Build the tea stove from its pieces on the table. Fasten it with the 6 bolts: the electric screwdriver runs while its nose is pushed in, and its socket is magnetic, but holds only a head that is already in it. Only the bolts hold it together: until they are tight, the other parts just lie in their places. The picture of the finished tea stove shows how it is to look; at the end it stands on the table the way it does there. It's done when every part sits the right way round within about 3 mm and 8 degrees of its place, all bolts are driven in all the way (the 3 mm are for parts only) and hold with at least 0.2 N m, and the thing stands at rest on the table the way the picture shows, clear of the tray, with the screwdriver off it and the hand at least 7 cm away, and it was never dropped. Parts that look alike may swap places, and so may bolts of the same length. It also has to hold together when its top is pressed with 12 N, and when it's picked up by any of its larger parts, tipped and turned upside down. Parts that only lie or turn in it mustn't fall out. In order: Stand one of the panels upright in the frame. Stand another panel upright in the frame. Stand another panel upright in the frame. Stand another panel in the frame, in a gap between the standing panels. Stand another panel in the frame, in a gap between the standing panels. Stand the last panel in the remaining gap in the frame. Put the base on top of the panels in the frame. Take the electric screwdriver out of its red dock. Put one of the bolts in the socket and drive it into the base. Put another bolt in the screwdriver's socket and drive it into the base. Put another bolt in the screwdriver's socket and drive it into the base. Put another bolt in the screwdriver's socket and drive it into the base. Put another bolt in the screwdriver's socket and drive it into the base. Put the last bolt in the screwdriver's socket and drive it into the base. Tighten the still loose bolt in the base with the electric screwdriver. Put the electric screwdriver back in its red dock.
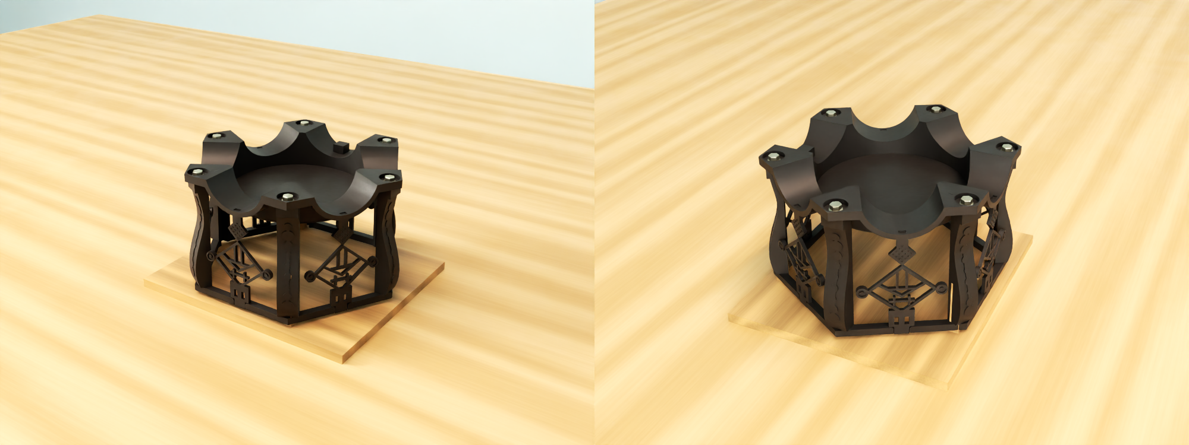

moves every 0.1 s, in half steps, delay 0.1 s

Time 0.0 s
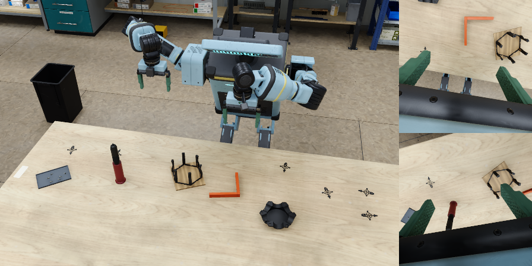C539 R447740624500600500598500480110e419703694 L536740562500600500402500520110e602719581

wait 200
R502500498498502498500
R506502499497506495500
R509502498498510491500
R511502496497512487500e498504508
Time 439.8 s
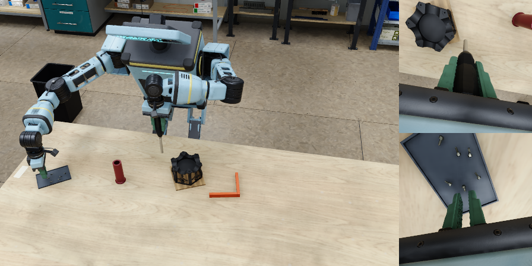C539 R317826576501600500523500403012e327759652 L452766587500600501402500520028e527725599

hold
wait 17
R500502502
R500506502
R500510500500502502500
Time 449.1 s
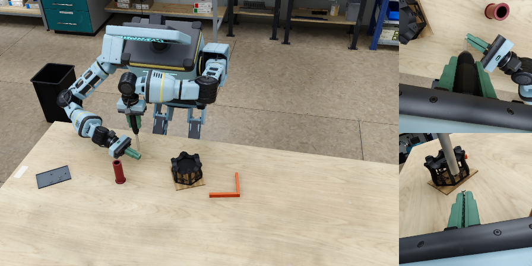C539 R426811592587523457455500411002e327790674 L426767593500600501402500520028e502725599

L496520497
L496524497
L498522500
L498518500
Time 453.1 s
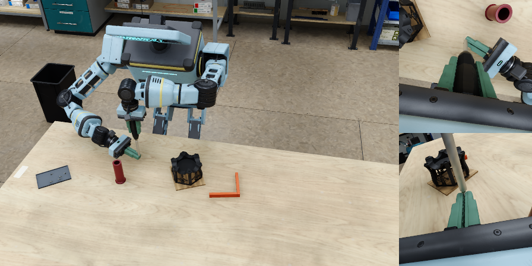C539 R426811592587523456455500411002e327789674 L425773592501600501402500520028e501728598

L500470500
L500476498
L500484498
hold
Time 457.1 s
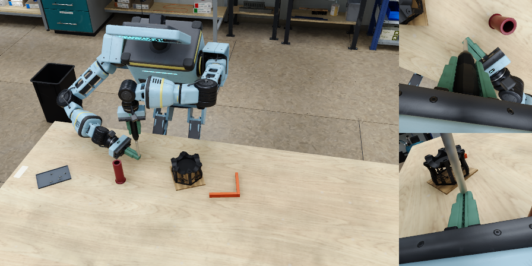C539 R425812592587524457455500411001e327789674 L425775592500600501402500481028e501727599

L502502502500442500500
L501504504500496500500
L499502504500556500500
L498502502500596500500
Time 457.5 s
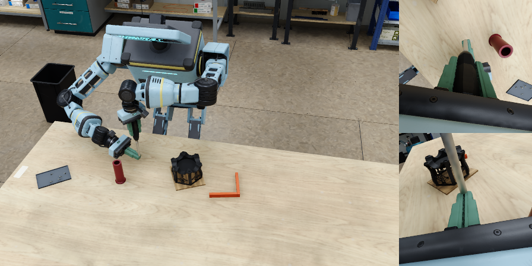C539 R425811592587524457455500411001e327789674 L425776592500600500419500442028e502727599

L496502499502612500500e496510499
L496502497502616500500
L498502498502616502500
L500502498502614502500
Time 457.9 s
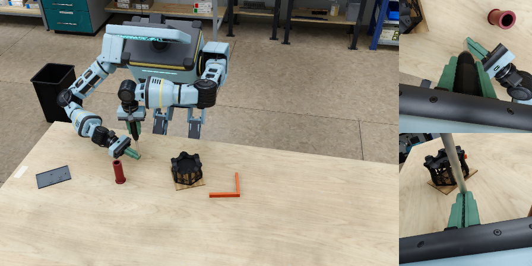C539 R425811592587524456455500411002e327789674 L425775592501600501401501517028e501729598

L502502498500614502500
L502502498500600502500
L500502500500558502500
L500500502500504500500
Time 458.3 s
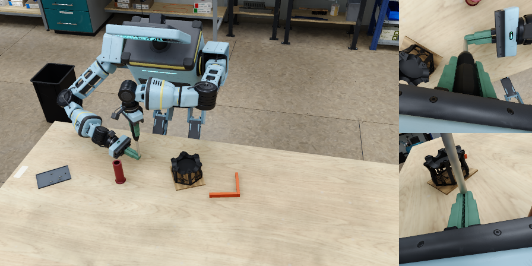C539 R425811592587524456455500411002e327789674 L425776592500600501446499584028e501731598

L498500502498444500500e502490500
L498502502500402502500
L498500502500388502500
L498498500500400502500
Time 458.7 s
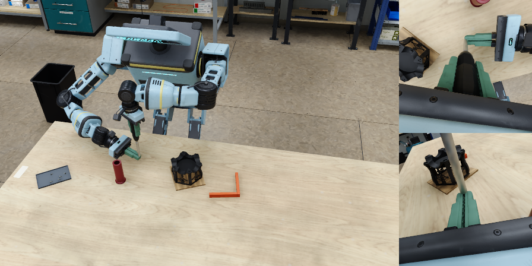C539 R425812593587524457455501411002e327790674 L425776592501600501422500563028e501730598

L498502500500442502500
hold
hold
hold
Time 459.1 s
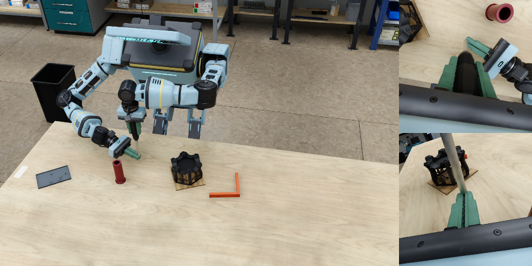C539 R425811592587524456455500411002e327790674 L425775592501600501402500520028e501729598

hold
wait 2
R502500500500500500515
R502500500500500500510
hold
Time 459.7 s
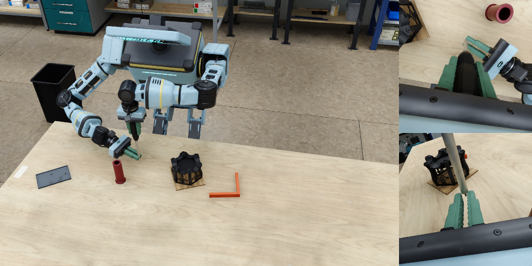C539 R426811592587524456455500411015e327790674 L425776592500600500402500520028e501729598

hold
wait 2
L500496500
L500490500
L500482502
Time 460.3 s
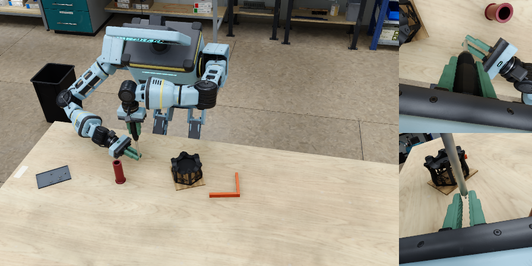C539 R426811592587523456455500411012e327790674 L425776592500600501402500520028e501729598

L500472502
L498468502
L500474500
L502482500
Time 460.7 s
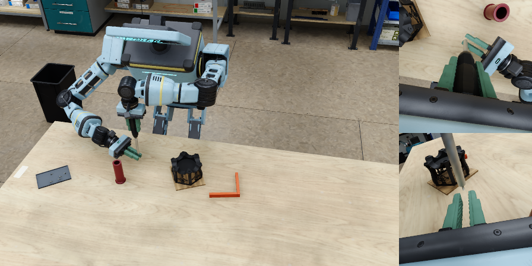C539 R426811592587524456455500411012e327790674 L425771592500600500402500520028e501727599

hold
hold
hold
hold
hold
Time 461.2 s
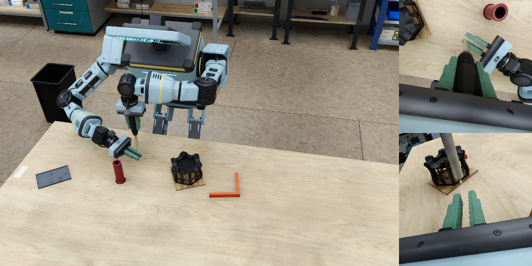C539 R426811592587524456455500411012e327790674 L425769592500600501402500520028e501726599

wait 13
R508498502498498498500 L506498499
R520498502498496498500 L519498498
R540500502498490498500 L538498495
R561502502499482496500 L559498492e556496497
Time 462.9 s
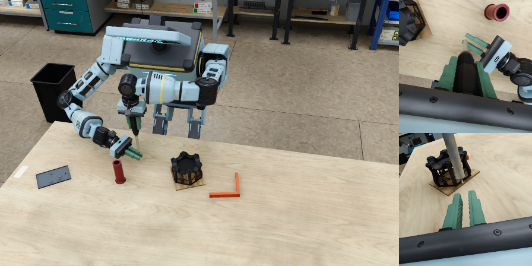C539 R427811593588522458456500410012e328791673 L426769592500600500402500520028e503726599

R575502505499478494500e554530466 L578500487
R579498504497476493500 L591500482
R565498503497480493500 L596498481
R544504505499488496500 L593506484502500498500
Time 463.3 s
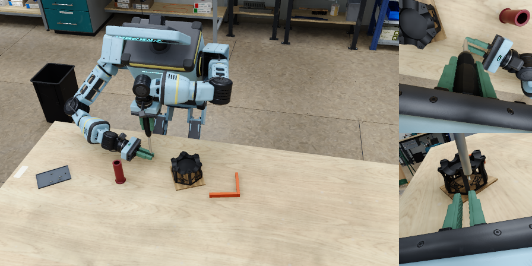C539 R443811593594518472471500404012e339797666 L442768589499600500402499520028e519725598

R522498500498494498500 L578504487
L561510490
L540514494
L521514496
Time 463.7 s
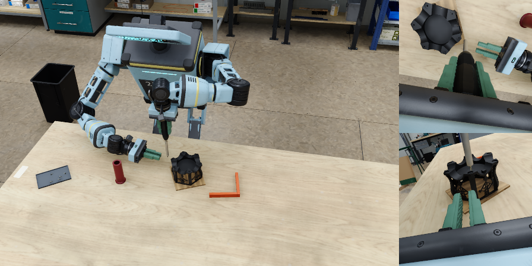C539 R449811593596516477477500403012e344800663 L460770586499600501402499520028e535729600

L506508499
hold
L500498500
hold
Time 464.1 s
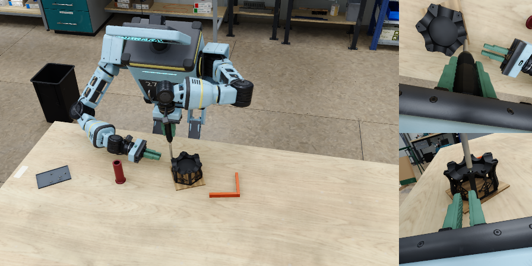C539 R449811593596516477477500403012e344800663 L463773586500600501402500520028e537730601

hold
hold
hold
hold
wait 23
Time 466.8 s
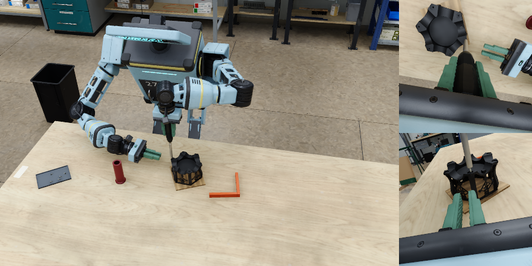C539 R449811593596516477477500403012e344800663 L463772586500600501402500520028e537730601

hold
hold
hold
hold
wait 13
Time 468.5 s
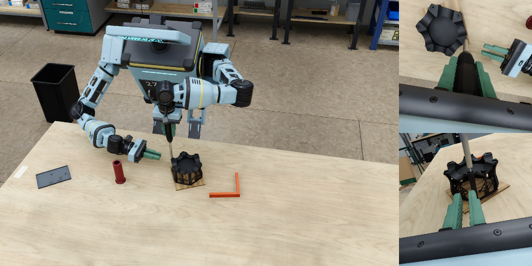C539 R449811593596516477477500403012e344800663 L463772586500600501402500520028e537730601

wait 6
L502500502
L504502503
L504504501
L502504500
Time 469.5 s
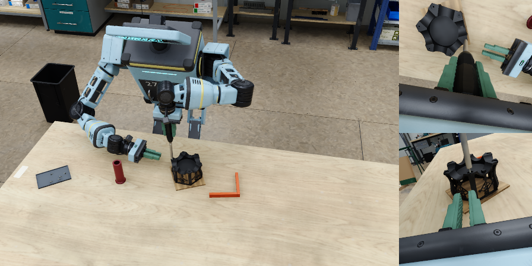C539 R449811593596516477477500403012e344800663 L463773586500600501402500520028e538730601

L500504500
L500504500
L500504500
hold
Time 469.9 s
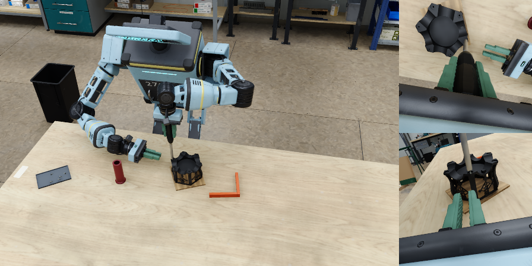C539 R449811593596516477477500403012e344800663 L463774586500600501402500520028e538731601

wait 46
L498498500
hold
L498500498
hold
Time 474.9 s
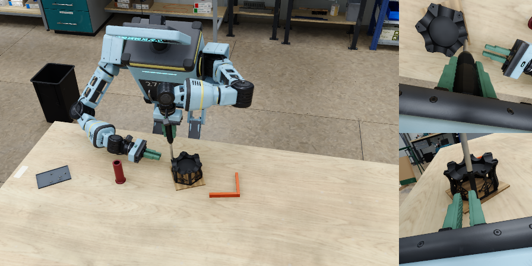C539 R449811593596516477477500403012e344800663 L463774586500600501402500520028e538731601

L500500498
L500498498
hold
hold
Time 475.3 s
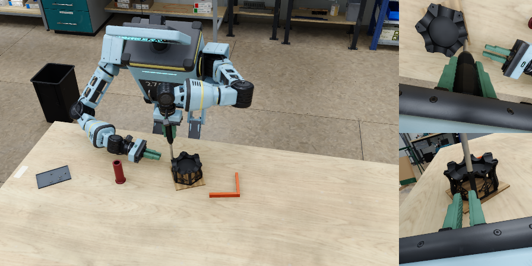C539 R449811593596516477477500403012e344800663 L463775585500600502402500520028e538731601

L500500500
hold
L500502500
L500502502
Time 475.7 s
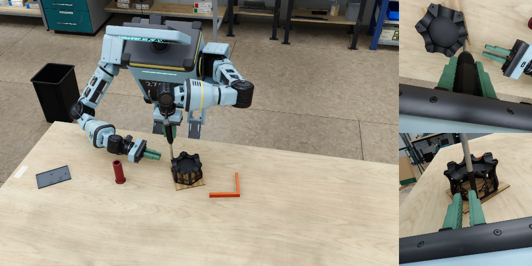C539 R449811593596516477477500403012e344800663 L463775585500600501402500520028e538731601

L500502502
L500502500
hold
hold
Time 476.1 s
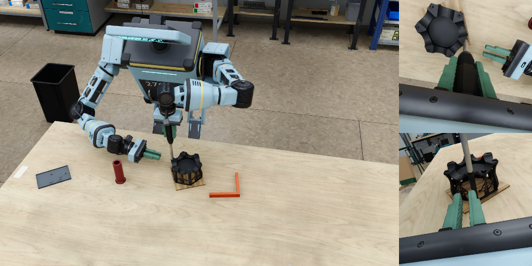C539 R449811593596516477477500403012e344800663 L463775586500600501402500520028e538731601

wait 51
L500504500
L500506500
L500508500
L500508500
L498508502
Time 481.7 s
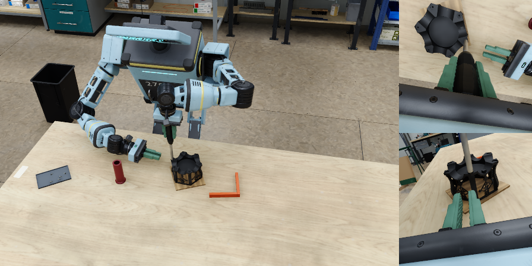C539 R449811593596516477477500403012e344800663 L463775586500600501402500520028e538732601

hold
hold
hold
hold
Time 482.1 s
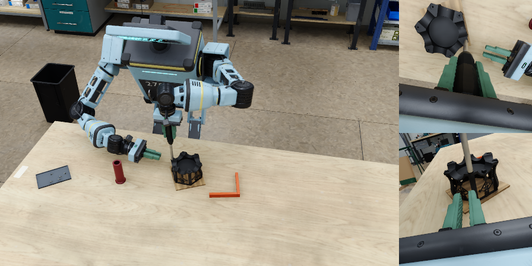C539 R449811593596516477477500403012e344800663 L463776586500600500402500520028e538732601

hold
hold
hold
hold
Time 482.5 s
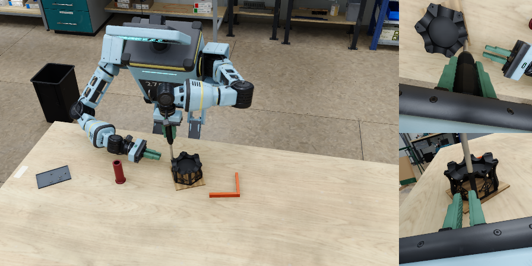C539 R449811593596516477477500403012e344800663 L463776586500600500402500520028e538732601

hold
hold
hold
hold
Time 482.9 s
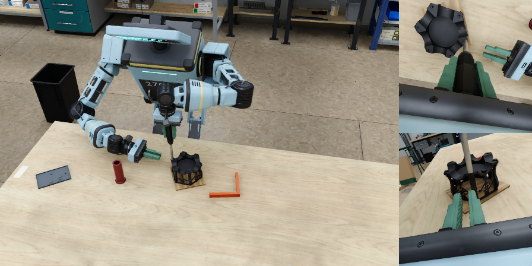C539 R449811593596516477477500403012e344800663 L463776586500600501402500520028e538732601

hold
hold
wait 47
R498500502
R488500508503500505500
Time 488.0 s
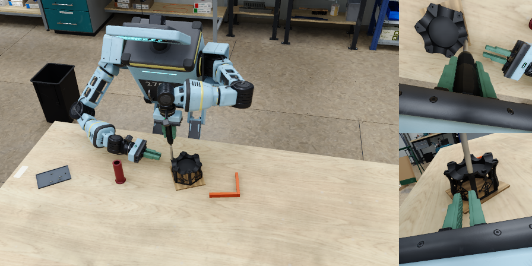C539 R449811593596516477477500403012e344800663 L463776586500600501402500520028e538732601

R476498518504502509500 L500502500
R454496534507502518500e439446508 L500498500
R434496546512502523500 L500496500
R420494551513502527500 L500492500
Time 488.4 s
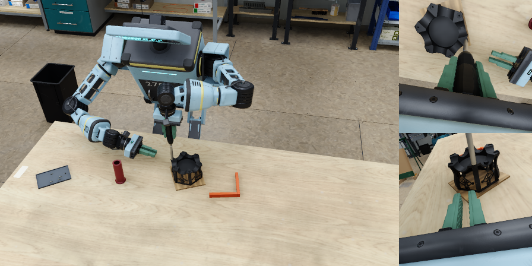C539 R441811599594526477476502403012e336793664 L463775586500600501402500520028e538732601

R415496554514502529500 L498488500
R414496550514502531500 L498484500
R412502539514502531500e450430537 L500488502
R408504522512502529500 L500492500
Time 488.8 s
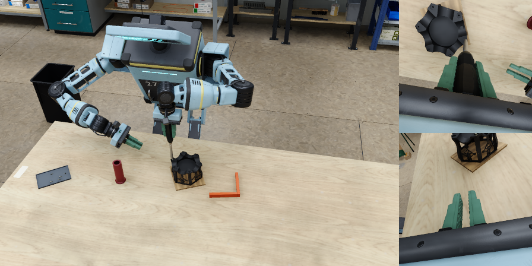C539 R423810610585548479472507404012e320776672 L463773586500600501402500520028e538731601

R403506507512504529500
R400504498514504531500
R397504493514504531500
R397508493512504531500
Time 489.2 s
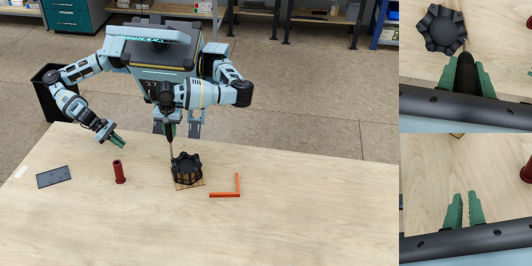C539 R401811612571568482467509406012e313765679 L463773586500600501402500520028e538730601

R396512491512506531500e487466514
R394512489512506531500
R394510489512506531500
R397508487512506531500 L500496500
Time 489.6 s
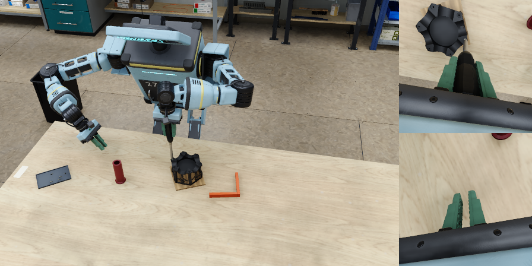C539 R378813610553584486461510409012e310758683 L463773586500600501402500520028e537731601

R398510481512506533500
R406514469510506533500
R415520454510506533500
R424520442510506533500e522496441
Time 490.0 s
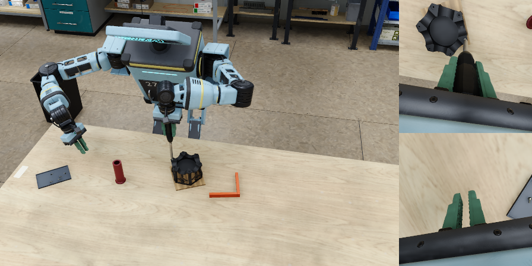C539 R357816605531595492454508411012e310756682 L463773586500600501402500520028e537731601

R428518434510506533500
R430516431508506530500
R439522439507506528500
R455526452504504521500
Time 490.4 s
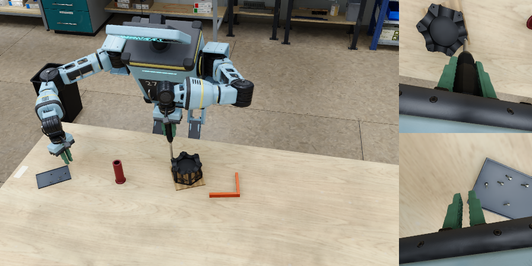C539 R342819593511599498449504414012e315755668 L463773586500600501402500520028e538730601

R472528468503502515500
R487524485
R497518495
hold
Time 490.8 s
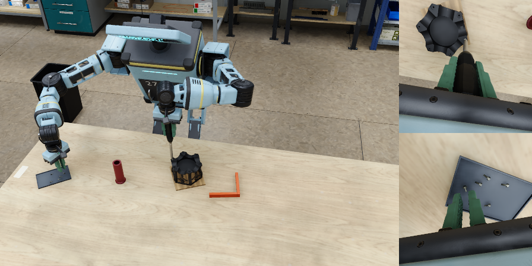C539 R335825586500600501447501415012e320757661 L463773586500600501402500520028e538730601

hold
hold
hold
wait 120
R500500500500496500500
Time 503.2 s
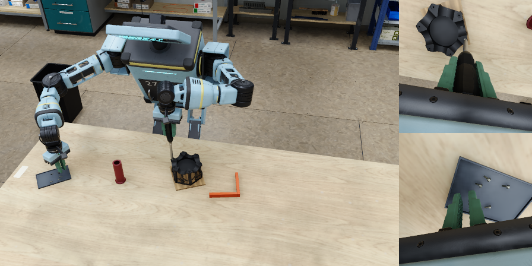C539 R335826586500600500447500415012e320758661 L463773586500600501402500520028e538730601

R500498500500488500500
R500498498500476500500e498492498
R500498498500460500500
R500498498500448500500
